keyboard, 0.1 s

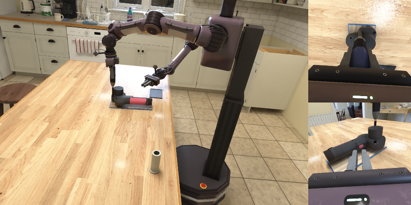R -15 629 1383, -59 13 -80, -81 0 59, 10. L -210 521 1251, 11 99 -1, 1 1 100, 32. Base. Camera 725, 4 48 87, 100 -9 0

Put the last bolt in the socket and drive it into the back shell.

L> r1 x32
